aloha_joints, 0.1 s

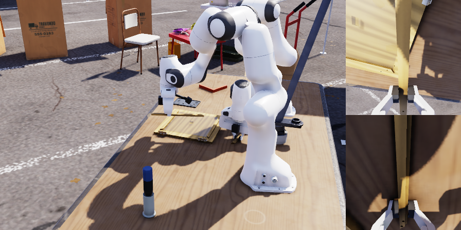R joints 56 25 11 147 -28 10 20, 181 47 13, 0 1 -100, -96 28 1, 14. L joints 17 15 11 133 -6 33 -134, 515 108 131, 0 0 -100, -23 97 0, 13. Camera 34 1705 901, 25 -87 -43, -96 -28 0
[0.303, 0.256, 0.197, 2.329, -0.097, 0.568, -2.341, 0.16, 0.979, 0.432, 0.199, 2.571, -0.492, 0.167, 0.355, 0.17]

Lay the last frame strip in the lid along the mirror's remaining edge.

[0.325, 0.308, 0.235, 2.344, -0.154, 0.506, -2.447, 0.12, 0.979, 0.432, 0.199, 2.571, -0.492, 0.168, 0.355, 0.14]
